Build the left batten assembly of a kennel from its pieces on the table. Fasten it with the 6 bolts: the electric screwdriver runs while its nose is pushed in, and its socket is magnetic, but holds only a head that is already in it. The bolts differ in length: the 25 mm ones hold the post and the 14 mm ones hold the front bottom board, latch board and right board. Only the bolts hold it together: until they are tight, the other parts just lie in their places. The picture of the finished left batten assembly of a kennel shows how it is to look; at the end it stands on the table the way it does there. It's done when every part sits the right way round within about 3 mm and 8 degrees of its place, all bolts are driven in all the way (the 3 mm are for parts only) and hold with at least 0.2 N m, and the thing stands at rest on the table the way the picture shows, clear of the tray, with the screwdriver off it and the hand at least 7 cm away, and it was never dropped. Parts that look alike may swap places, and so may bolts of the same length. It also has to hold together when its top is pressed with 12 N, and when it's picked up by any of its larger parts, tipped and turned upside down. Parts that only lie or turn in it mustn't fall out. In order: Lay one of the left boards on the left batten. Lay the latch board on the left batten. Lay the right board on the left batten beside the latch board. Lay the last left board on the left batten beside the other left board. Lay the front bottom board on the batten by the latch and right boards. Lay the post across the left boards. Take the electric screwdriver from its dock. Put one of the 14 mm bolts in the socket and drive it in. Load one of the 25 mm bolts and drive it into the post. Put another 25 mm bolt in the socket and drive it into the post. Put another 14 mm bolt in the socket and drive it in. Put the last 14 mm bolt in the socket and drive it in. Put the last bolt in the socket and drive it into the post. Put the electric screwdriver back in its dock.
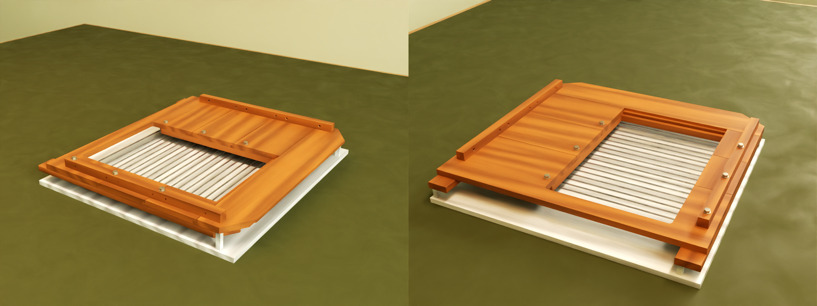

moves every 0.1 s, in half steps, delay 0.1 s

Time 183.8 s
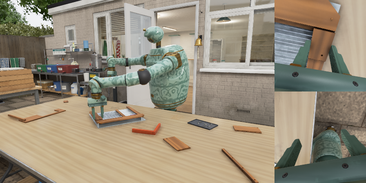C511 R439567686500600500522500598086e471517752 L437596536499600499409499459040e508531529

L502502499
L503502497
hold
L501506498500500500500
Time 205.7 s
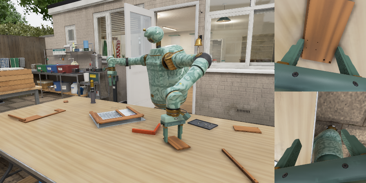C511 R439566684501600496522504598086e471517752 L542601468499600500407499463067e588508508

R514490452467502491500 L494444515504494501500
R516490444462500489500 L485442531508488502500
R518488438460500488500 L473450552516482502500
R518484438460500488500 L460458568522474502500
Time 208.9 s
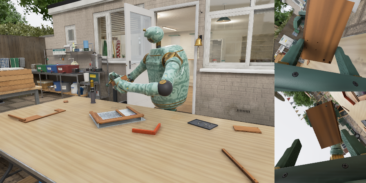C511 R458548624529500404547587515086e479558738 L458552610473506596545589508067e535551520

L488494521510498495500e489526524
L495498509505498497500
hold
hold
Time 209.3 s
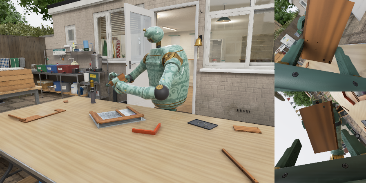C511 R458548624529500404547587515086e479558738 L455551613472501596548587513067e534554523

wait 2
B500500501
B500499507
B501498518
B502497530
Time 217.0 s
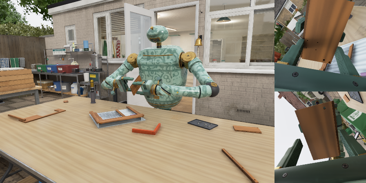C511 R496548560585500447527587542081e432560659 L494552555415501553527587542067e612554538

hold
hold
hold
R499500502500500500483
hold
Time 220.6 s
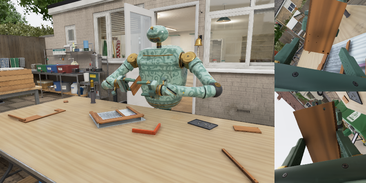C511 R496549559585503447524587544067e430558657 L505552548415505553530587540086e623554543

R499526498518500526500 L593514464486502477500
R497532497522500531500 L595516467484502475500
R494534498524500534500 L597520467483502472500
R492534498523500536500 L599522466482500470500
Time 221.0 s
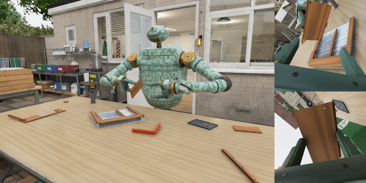C511 R496556559581530450505582557067e425548653 L527556540418527551546583530086e639541544

R494534498524500534500 L602518465482500470500
R492532498526502534500 L602516465481502472500
R492530500523502536500 L602518465481502472500
R489532501523500536500 L602520465482502470500
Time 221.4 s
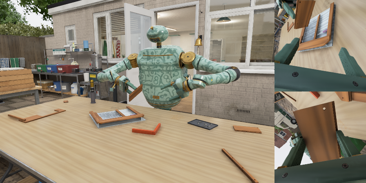C511 R494562558572554456488572568067e422539646 L546560534425547547561577521086e650526548

R491532502523500536500 L602520465482500470500
R492532500525502536500 L604520465482500470500
R490530499523502536500 L605520466482500470500
R489530501524500534500 L604518465482502470500
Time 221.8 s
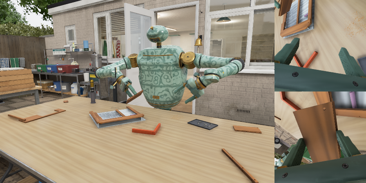C511 R493569558554577466472554579067e423531635 L567564526437567539576564512086e657513553

R489528501524500534500 L602518463482502470500
R489528501523502536500 L603518461482500470500
R489528501523502538500 L602518463482500470500e512464522
R489528501523502536500 L602518465481500472500
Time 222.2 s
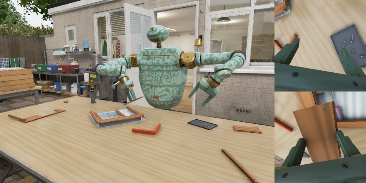C511 R490576558532593480462532587067e427523623 L589568519454583530588547504086e660504558

R487526501523502536500 L604518463481500472500
R487528501520502531500 L605516461482500470500
R491532502518500526500 L607516462480500469500
R493540502513500520500 L607514462480500469500
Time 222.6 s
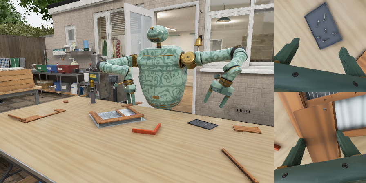C511 R488582558509599495458508590067e435518612 L610572511472594518596529499086e661497562

R496544501506500514500 L604512463482500470500
R498542501504500507500 L595510465483500472500e504492509
R500534500 L584510470484500475500
R501524502 L563508476487500480500
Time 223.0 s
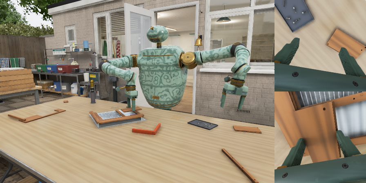C511 R487591558500600501458499591067e439520609 L631575503492599506600508497086e662495564

R501512502 L544504485492500485500
L527502491494500492500
hold
hold
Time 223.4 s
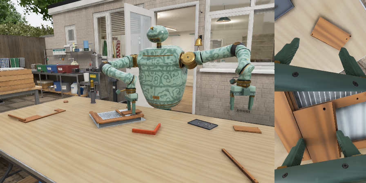C511 R487593558500600501458499591067e439521609 L640576501501600500600499496086e662494565

R500500500
hold
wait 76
R500498500498500499500
R501502496494500498500
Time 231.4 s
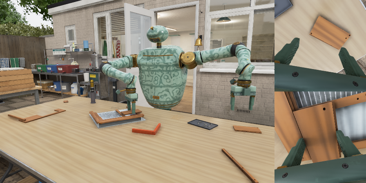C511 R487593558500600501458500591067e439521609 L639576500501600500600499496086e662494565

R502508494490500497500
R501510496492500498500
R500508500
R499506502
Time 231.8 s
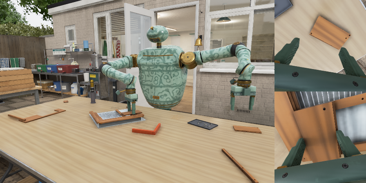C511 R487595557502600496458505590067e438523610 L639576500501600500600499496086e662494565

R502504501
R502504501
hold
hold
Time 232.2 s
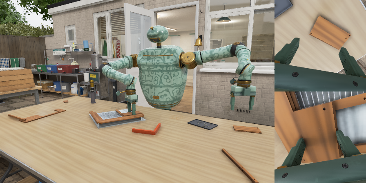C511 R487596557502600496458505590067e438524610 L639576500501600500600499496086e662494565

R500502500498500499514
R500502500498500499513
R499500502
hold
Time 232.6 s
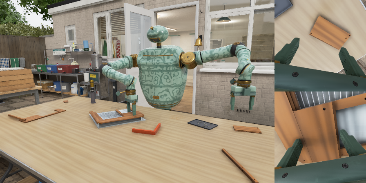C511 R487596557502600495458505590080e438524611 L639576500501600500600499496086e662494565

R499498502
R500492500
R500486500
R500488500
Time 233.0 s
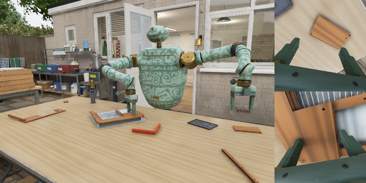C511 R487595557502600495458505590080e437523611 L639576500501600500600499496086e662494565

hold
hold
hold
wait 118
R502492501 L501500502500496500500
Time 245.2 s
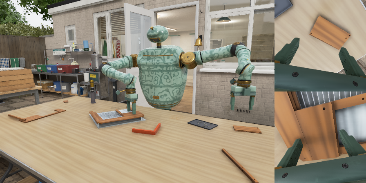C511 R487594557502600495458505590080e437523611 L639576500501600500600499496086e662494565

R500482500 L501502502500490500500
R500468500 L502504501500482500500
R500456500499500498500 L502508501500472500500
R505448495493500488500 L501510502500462500500
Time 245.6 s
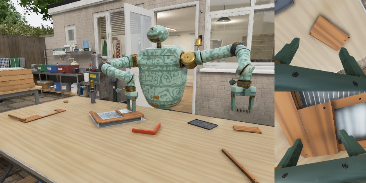C511 R487588557503600494458506590080e436519611 L640577500501600500600499509086e661494564

R512444489487500480504 L503512503500454500500
R519448485480498469500 L504510501501450498500
R525456478472498459500 L504512499500448500500
R530462475469496449500 L504514501498448499500
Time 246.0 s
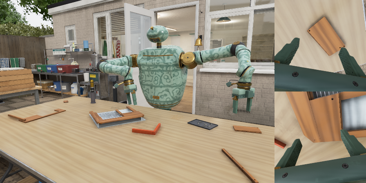C511 R491578553524595481460527588084e430521618 L641580500501600501590499543086e661493563

R530464475465496446500 L504512501498448499500e501504498
R530462473465498446500 L503512503500448500500
R529460473463498446500 L503512503500450500500
R527458472464496444500 L503512503500450500500
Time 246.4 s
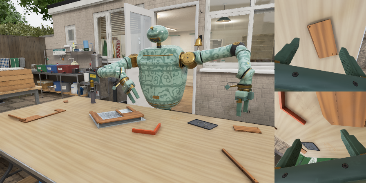C511 R497570548557573462475560576084e427535630 L642583500501600501567499574086e660494563

R526458474464496444504 L504512501500450500500
R526458476462498443500 L504518501500454500500
R526458476462500445500 L504526501500462500500
R523460477465500448500 L502534501500474500500
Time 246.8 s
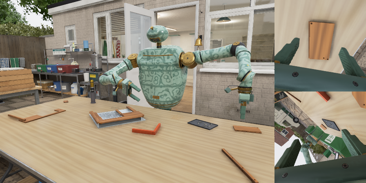C511 R503561543579533449502582557088e431551637 L643587501500600501540499592086e660494561

R520464483471498456500 L502538501500484500500
R514472487477498464500 L502534501500492500500
R511480491482500474500 L499526502
R507490496490500485503 L499516502
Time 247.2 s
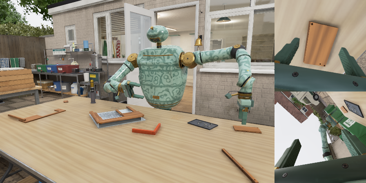C511 R505555540585503447524587543088e441564638 L643594500500600502532498595086e660499559

hold
R500498500499500498495
hold
hold
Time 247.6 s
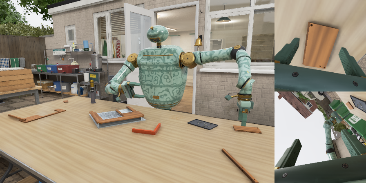C511 R506554539585500447526587541086e442565639 L643595501500600501533499595086e659499559

hold
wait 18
L500500500500500500503
L499508502498498499500
L501520504498498499492
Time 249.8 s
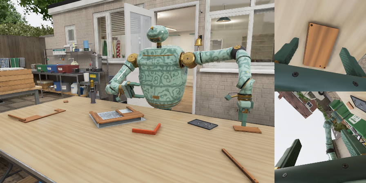C511 R506554539585500447526587541086e442565638 L643595501500600501532499595089e659499559

L501532504
L501538502
L501532502
L501518502
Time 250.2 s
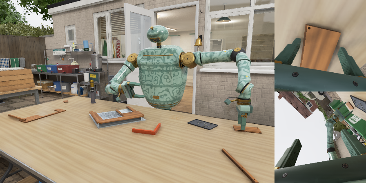C511 R506554539585500447526587542086e442565638 L643603501500600501532499595081e659503558

L499508502
hold
hold
L499498502500498500483
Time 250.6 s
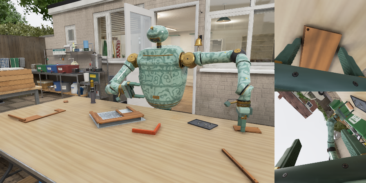C511 R506554539585500447526587541086e442565638 L643604501501600501532499595076e659504557

hold
hold
hold
L500500500500500500495
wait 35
L502494501
L502486501
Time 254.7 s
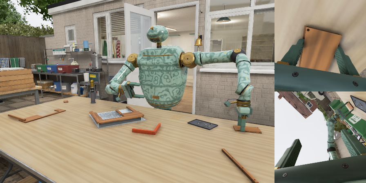C511 R506554539585500447526587541086e442565638 L643604501500600501531499595067e659504558

R501500502 L500470500
L498456501500502500500
L490444505501504502500
L473440509504508507500
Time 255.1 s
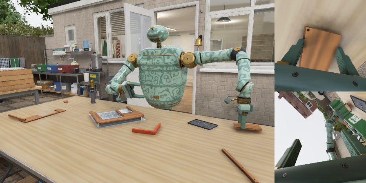C511 R506554539585500447526587541086e442565639 L643597502500600501532499595067e659498559

L452442513508512515500
L433452523512518522500
L415462530515526529500
L401470534515530534500
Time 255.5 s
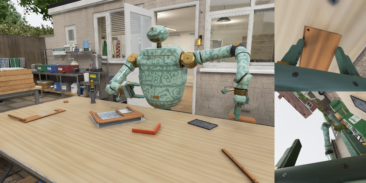C511 R506554539585500447526587541086e442565639 L632586505489599507542498591067e660494561

L392474536514530537500
L386474534514530539500
L384472534511530541500
L388470535509528540500
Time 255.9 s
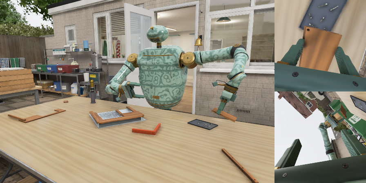C511 R506554539585500447526587541086e442565639 L609580512467592521560504580067e660500559

L390470535509528542500
L392470536506526543500
L394470536506524545500
L396466535503524547500
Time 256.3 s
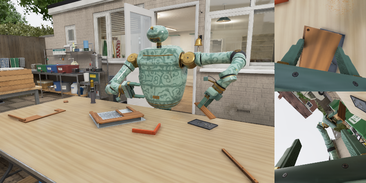C511 R506554539585500447526587542086e442565639 L586574519447578533571520567067e658509555

L395464534501522546500
L390464537501520546500
L390464537501518548500
L390466535498516549500e465562476
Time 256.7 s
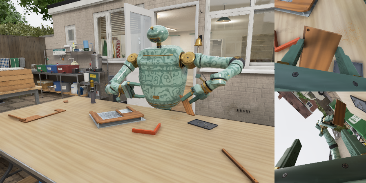C511 R506554539585500447526587541086e442565639 L563567526431557544571543556067e653522550

L393468534496514549500
L395466532496512549500
L397466533496510549500
L397466533496508551500e436606498
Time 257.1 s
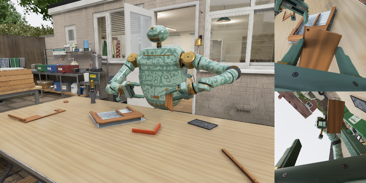C511 R506554539585500447526587541086e442565639 L541560533420532551557567547067e644536546

L402466530495504546500e426620512
L413470527497502541500e424610520
L431476522497500532500
L452486513497500524500
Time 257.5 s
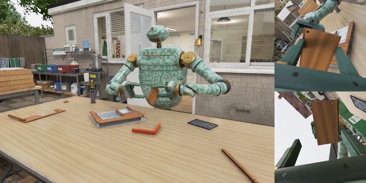C511 R506554539585500447526587542086e442565639 L522553539416508554535583543067e629557548

L473492507498500514500
hold
L498498501
hold
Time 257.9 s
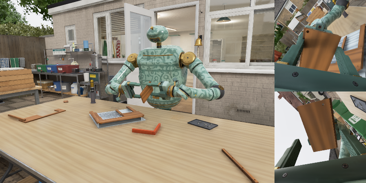C511 R506554539585500447526587541086e442565639 L517551540416501554528587542067e625560549

hold
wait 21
R503498497500502500497
R512500489501504502500
R522502481501504502500
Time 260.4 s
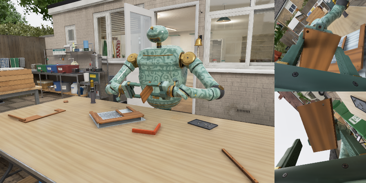C511 R507554538584500446526587541083e443565638 L517551540416501554528587542067e625560549

R527502479501504502500
R525502478502506501500
R516498486502504501500
R510500495502502501503
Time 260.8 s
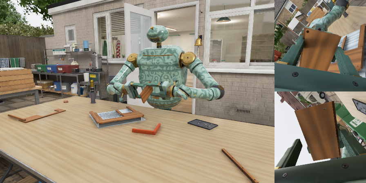C511 R512555534582502443527587542083e445565634 L517551540416501554528587542067e625560549

hold
R502498501500500500495
R501498502500500500478
hold
